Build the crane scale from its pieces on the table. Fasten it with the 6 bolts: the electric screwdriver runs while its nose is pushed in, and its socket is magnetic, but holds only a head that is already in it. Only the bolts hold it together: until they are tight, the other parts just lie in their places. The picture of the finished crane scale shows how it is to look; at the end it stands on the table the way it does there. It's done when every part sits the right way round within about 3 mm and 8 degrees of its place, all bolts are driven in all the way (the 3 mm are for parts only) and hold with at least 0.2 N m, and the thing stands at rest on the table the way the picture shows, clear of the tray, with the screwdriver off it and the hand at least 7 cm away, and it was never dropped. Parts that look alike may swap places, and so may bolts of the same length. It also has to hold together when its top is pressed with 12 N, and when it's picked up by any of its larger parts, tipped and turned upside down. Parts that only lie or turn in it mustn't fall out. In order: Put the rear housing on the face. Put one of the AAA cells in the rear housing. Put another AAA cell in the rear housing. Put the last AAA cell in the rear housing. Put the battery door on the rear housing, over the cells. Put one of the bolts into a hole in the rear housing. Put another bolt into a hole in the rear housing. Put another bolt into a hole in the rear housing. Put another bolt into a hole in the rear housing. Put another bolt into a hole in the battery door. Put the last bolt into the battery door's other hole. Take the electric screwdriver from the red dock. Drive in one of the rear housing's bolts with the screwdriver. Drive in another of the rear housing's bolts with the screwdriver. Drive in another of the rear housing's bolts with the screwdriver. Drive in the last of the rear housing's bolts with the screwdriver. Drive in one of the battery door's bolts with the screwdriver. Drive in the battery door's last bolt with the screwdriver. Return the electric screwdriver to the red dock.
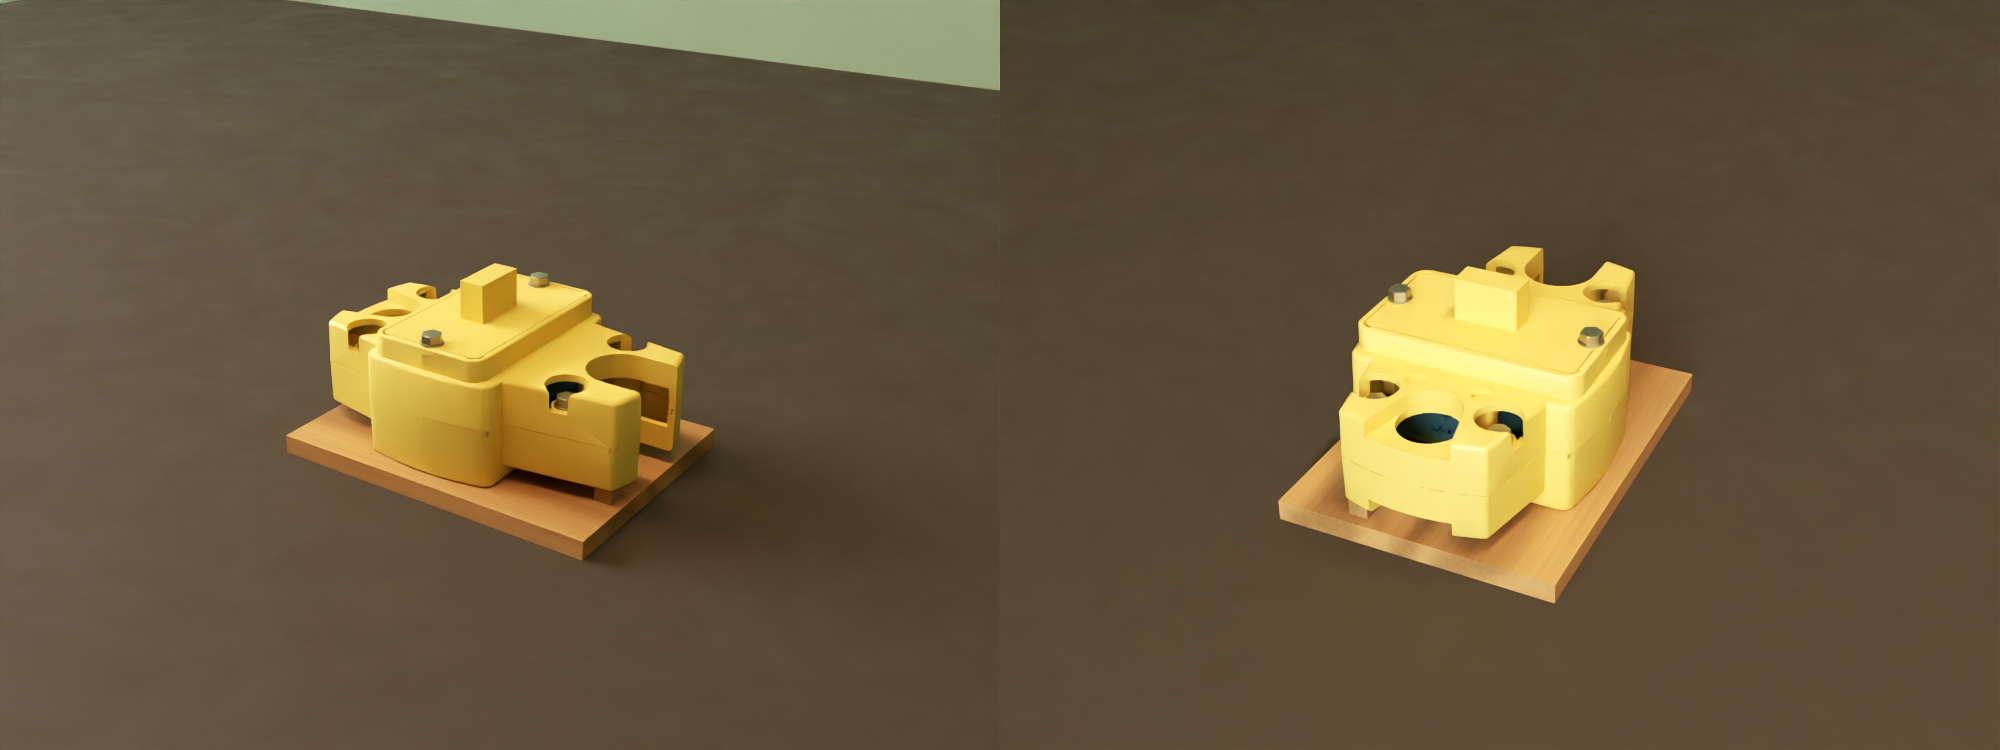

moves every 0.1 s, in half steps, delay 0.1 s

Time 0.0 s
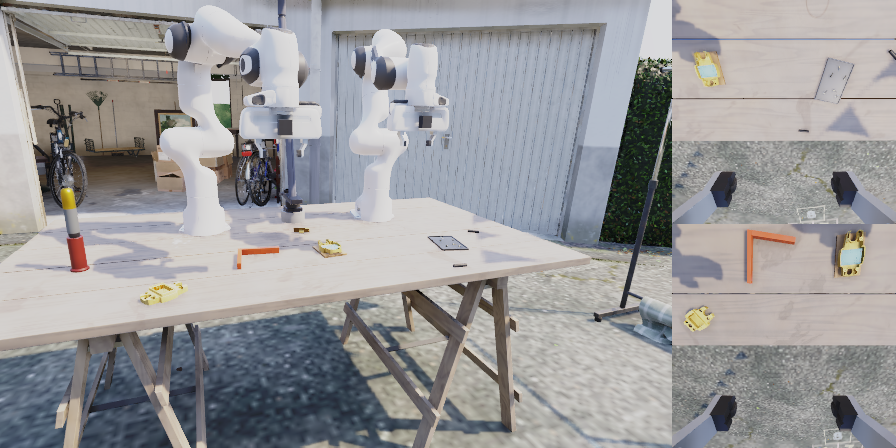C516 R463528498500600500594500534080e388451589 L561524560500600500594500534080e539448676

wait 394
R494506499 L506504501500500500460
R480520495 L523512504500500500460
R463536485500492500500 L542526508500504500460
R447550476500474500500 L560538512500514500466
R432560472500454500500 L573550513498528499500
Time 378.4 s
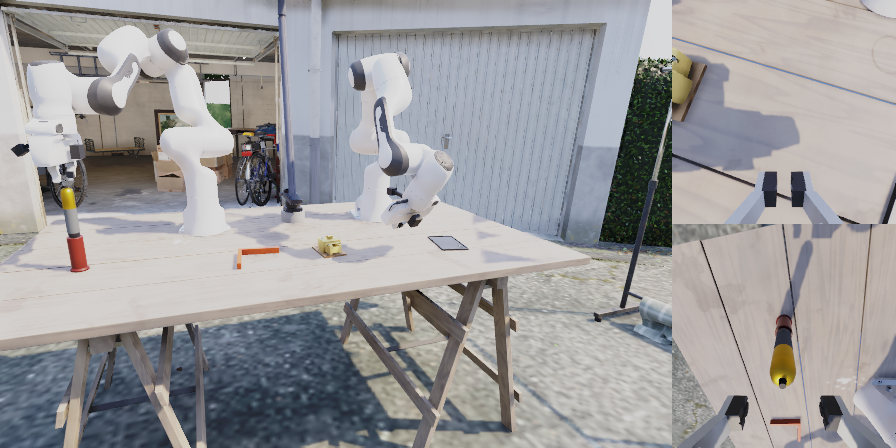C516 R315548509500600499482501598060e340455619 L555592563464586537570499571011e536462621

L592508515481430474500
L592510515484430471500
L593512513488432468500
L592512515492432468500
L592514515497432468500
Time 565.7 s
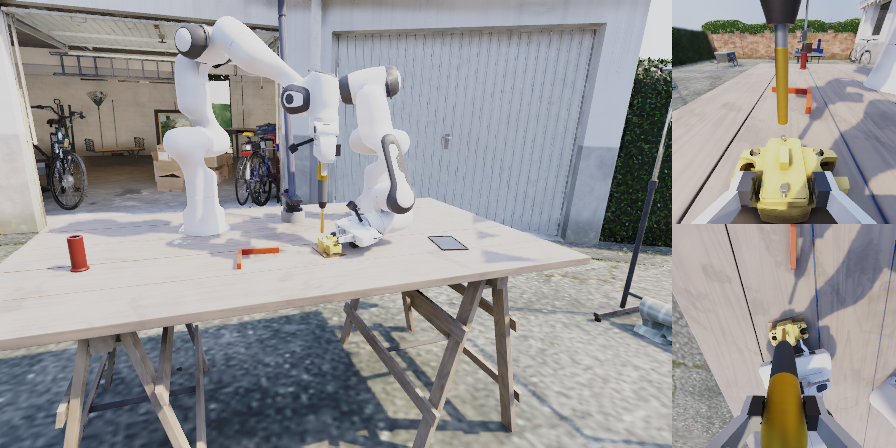C516 R487546551499600500483499598031e389449600 L498600556410516459459500591045e525477607

hold
hold
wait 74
R500500500
R500506500
R502512501
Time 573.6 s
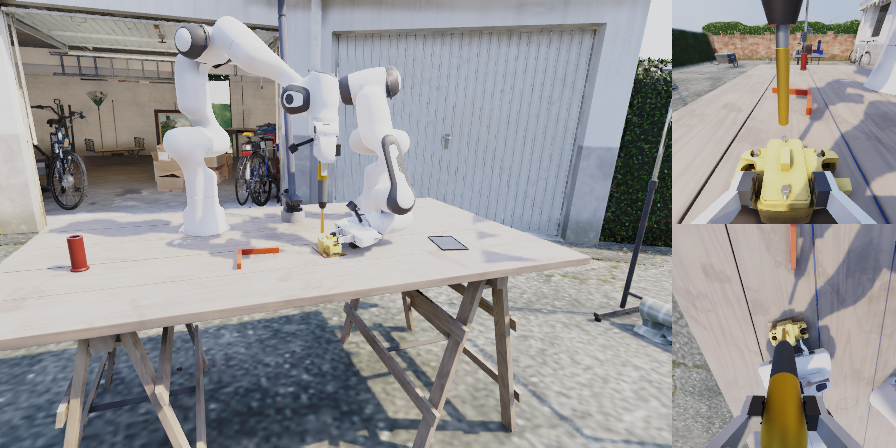C516 R487547551499600500483499598031e389449600 L497600556410516459459500591045e525477607

R502514501
R501512503
R499510502
R500508500
R500506500
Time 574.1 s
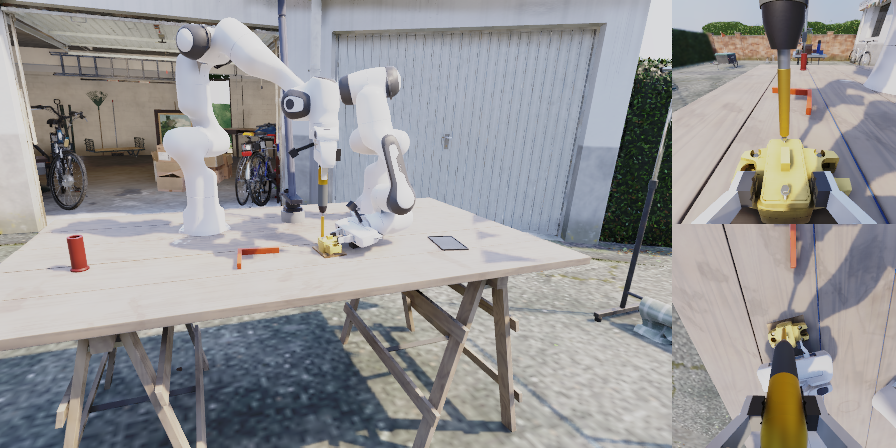C516 R487550552499600500483499598031e390449599 L497600556410516459459500591045e525477607

R500506500
hold
R498500499
R497500501
hold
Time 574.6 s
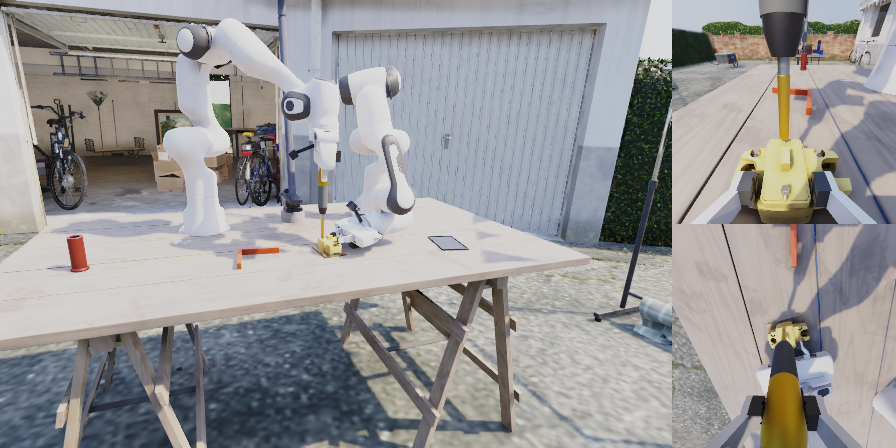C516 R487551552500600501483499598031e390449599 L497600556410516459459500591045e525477607

R497500501
hold
hold
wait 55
R497502501
hold
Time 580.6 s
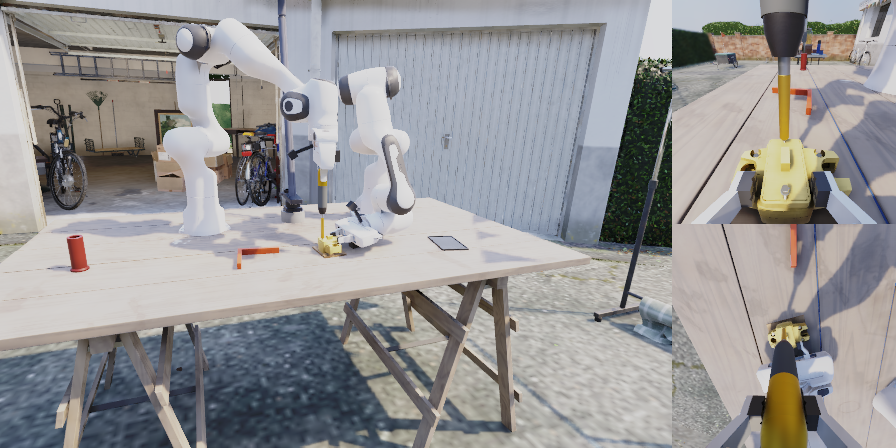C516 R487551552500600500483500598031e390449599 L497600556410516459459500591045e525477607

R499504502
R500506500
R500508500
R497510501
hold
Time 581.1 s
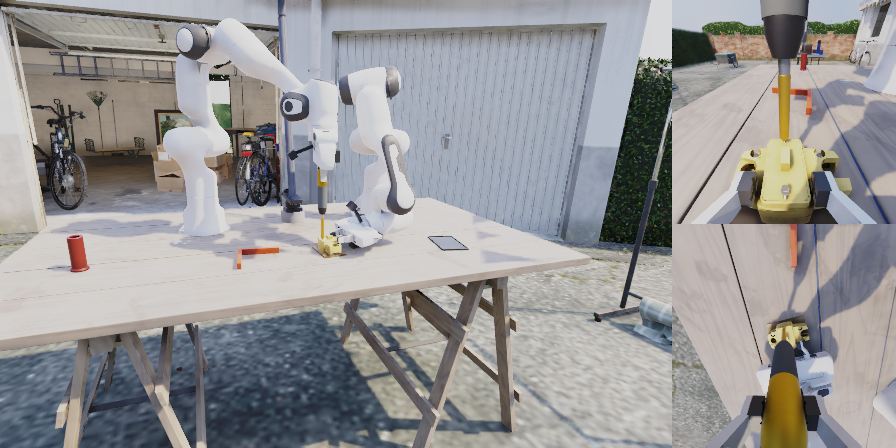C516 R487552552500600500483500598031e390449599 L497600556410516459459500591045e525477607

R499510502
hold
hold
hold
R499508502
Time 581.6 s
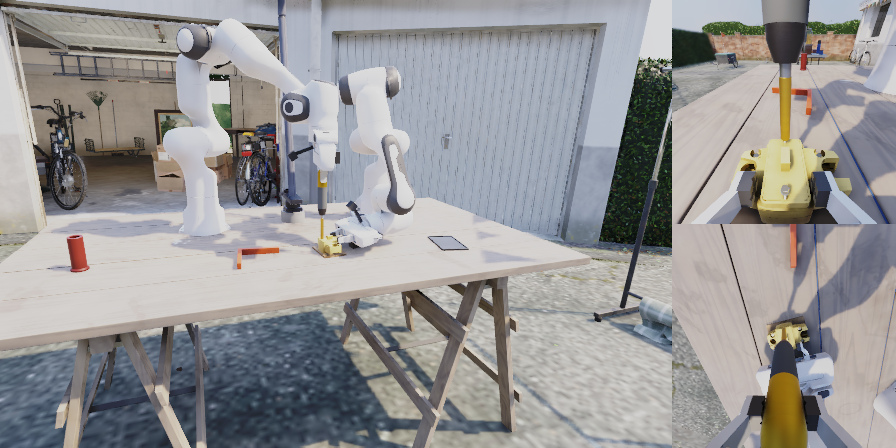C516 R487552552500600500483500598031e390449599 L497600556410516459459500591045e525477607

hold
hold
R500508500
hold
hold
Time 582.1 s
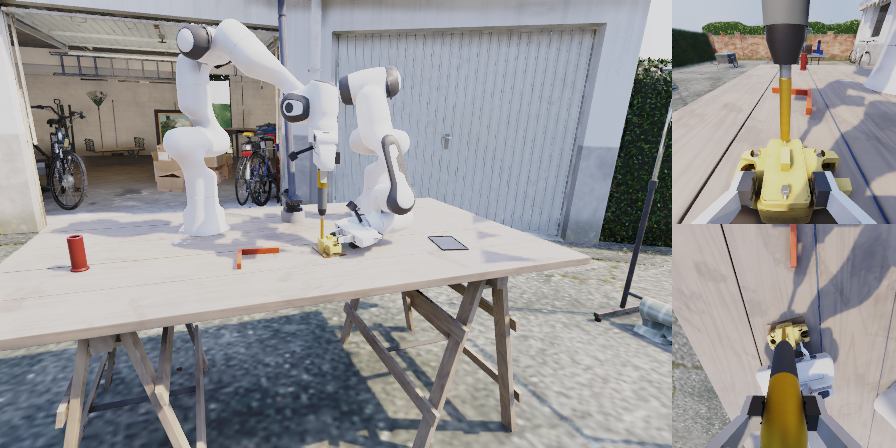C516 R487553552499600500483500598031e391449599 L497600556410516459459500591045e525477607

R497508501
hold
hold
R500508500
hold
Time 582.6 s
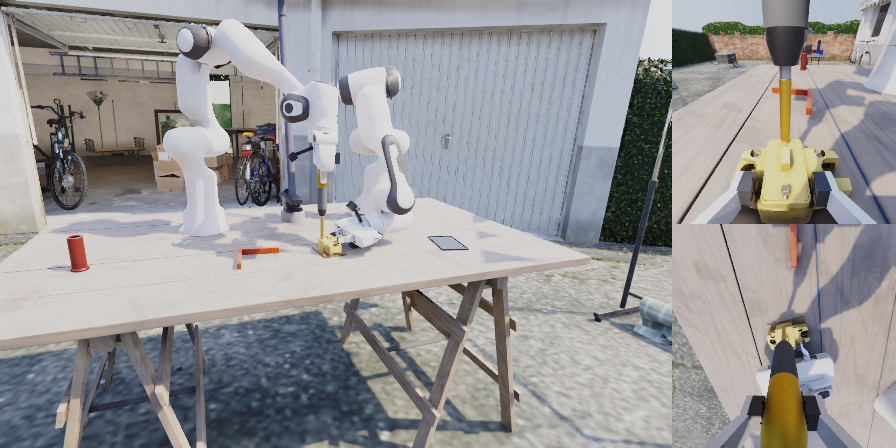C516 R487553552500600500483500598031e391449599 L497600556410516459459500591045e525477607

hold
hold
hold
hold
R499508502
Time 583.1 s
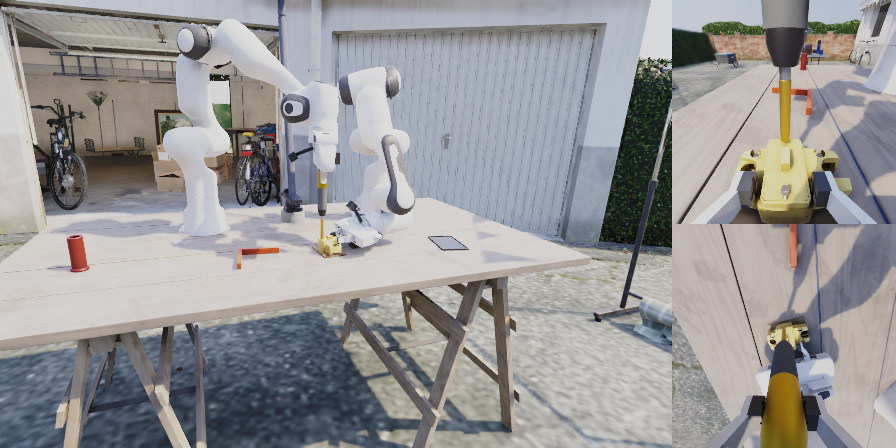C516 R487553552500600500483500598031e391449599 L497600556410516459459500591045e525477607

hold
R500508500
R498508499
hold
hold
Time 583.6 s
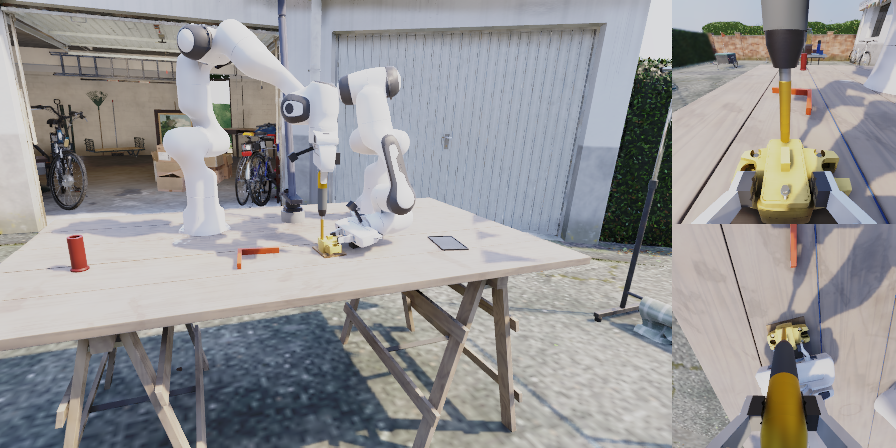C516 R487553552500600500482500598031e391449599 L497600556410516459459500591045e525477607

R499508502
hold
hold
R498508499
R500510500
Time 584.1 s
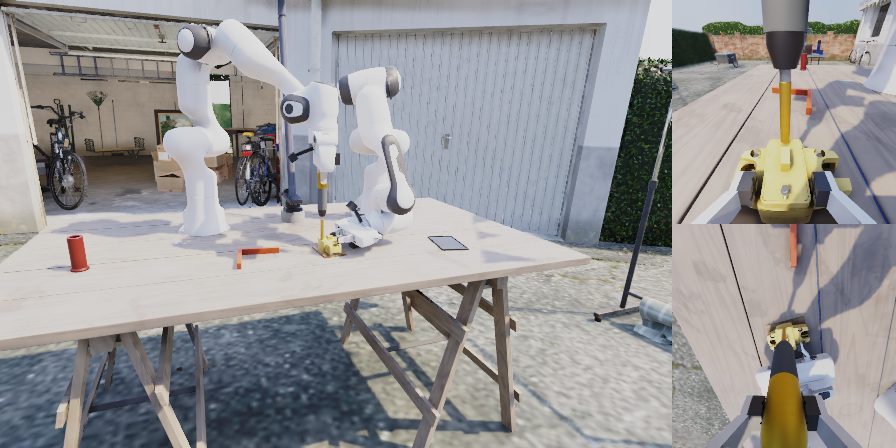C516 R487553552500600500483500598031e391450599 L497600556410516459459500591045e525477607

hold
hold
hold
R498508499
hold
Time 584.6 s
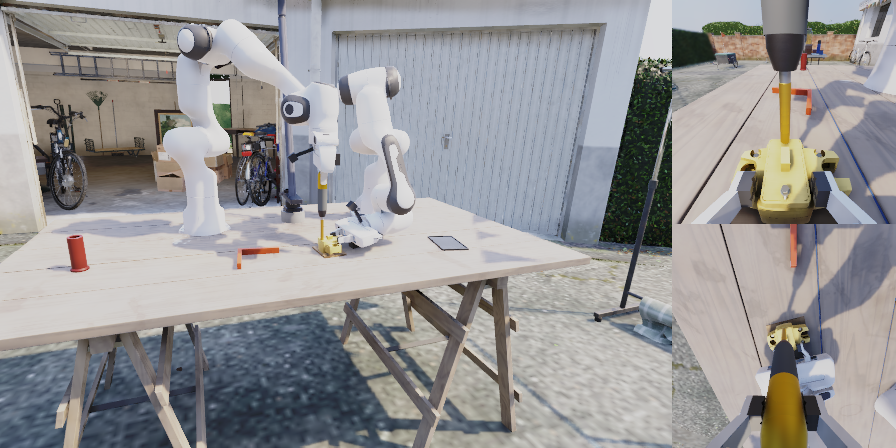C516 R487554552499600500483500598031e391450598 L497600556410516459459500591045e525477607

hold
hold
hold
hold
hold
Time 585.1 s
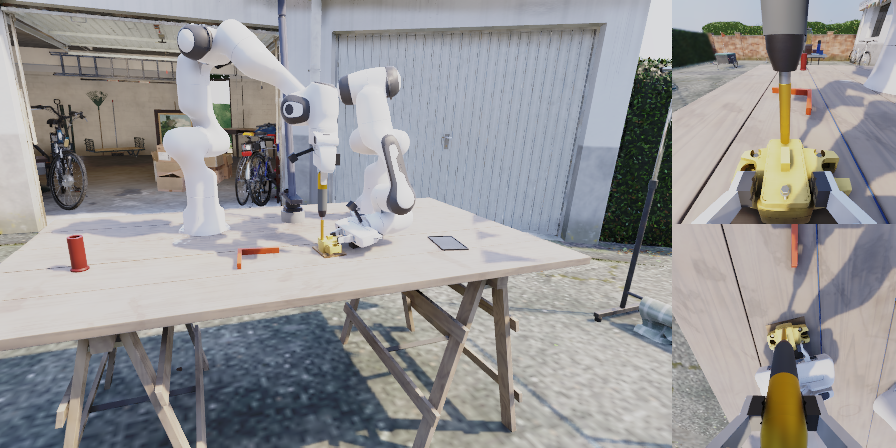C516 R487554552500600501482499598031e391450598 L497600556410516459459500591045e525477607

hold
hold
hold
hold
hold
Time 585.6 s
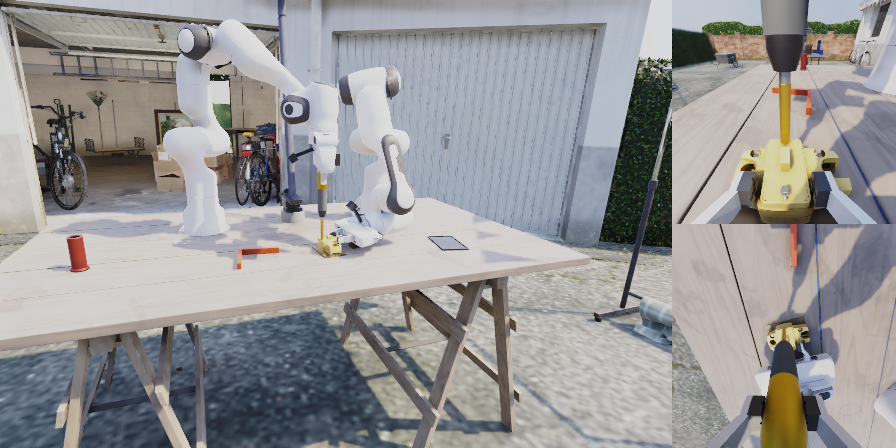C516 R487554552500600501482499598031e391450598 L497600556410516459459500591045e525477607

hold
hold
hold
hold
hold
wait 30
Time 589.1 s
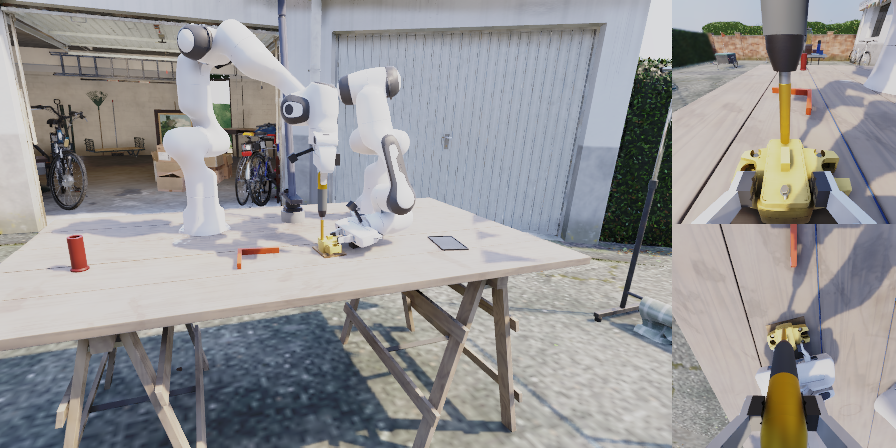C516 R487554552500600501482499598031e391450598 L497600556410516459459500591045e525477607

hold
hold
R497502501
R497484501
R503466503
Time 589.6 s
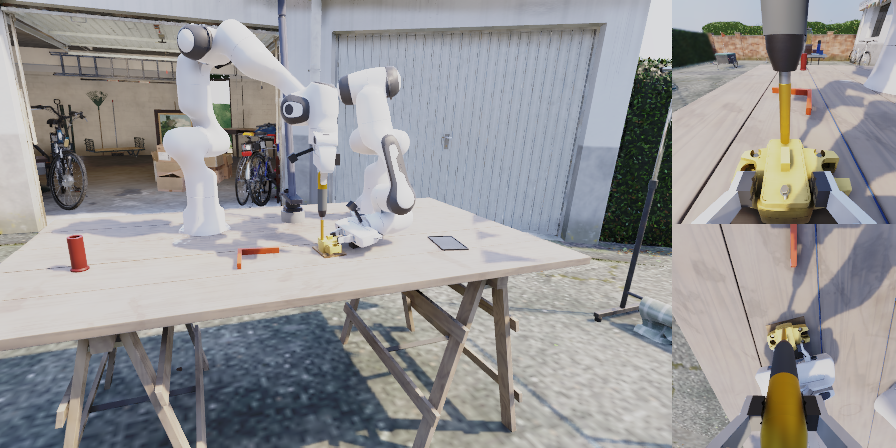C516 R487553552500600500482500598031e390449599 L497600556410516459459500591045e525477607

R517454510
R536452516
R551472523
R556492523
R542506519
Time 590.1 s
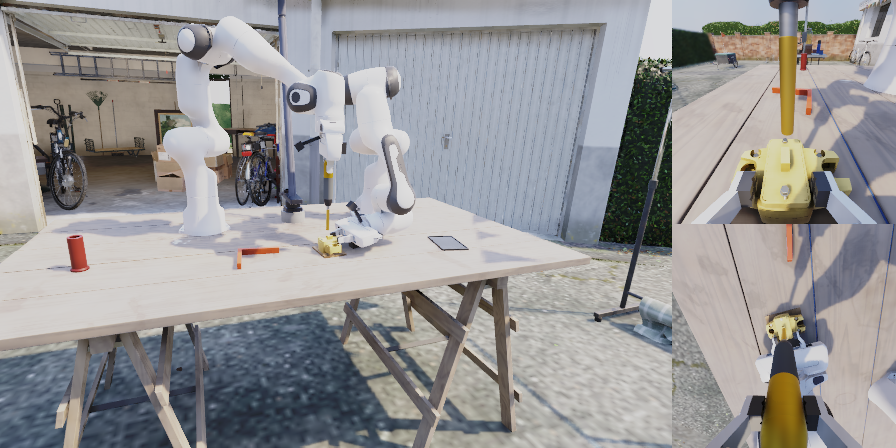C516 R495545556499600501483499598031e393450598 L497600556410516459459500591045e525477607

R524506511
R509504504
hold
hold
hold
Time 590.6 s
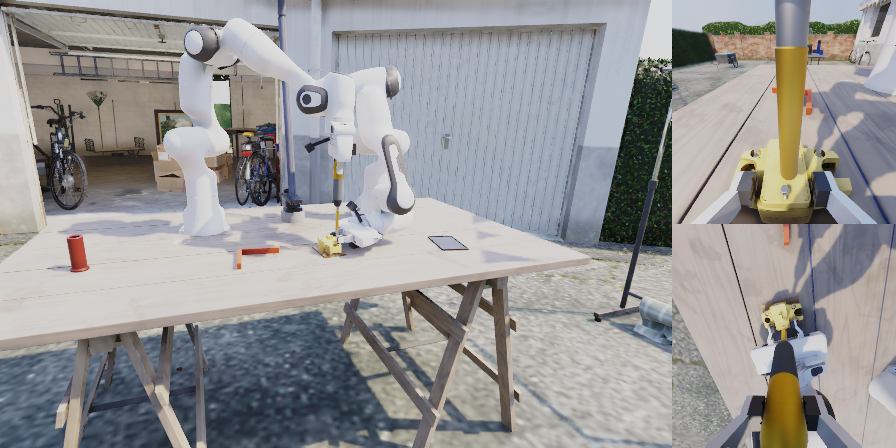C516 R499546558499600501482499598031e396451598 L497600556410516459459500591045e525477607

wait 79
R501502498
R501510498
R499516497
R499516497
R501512498
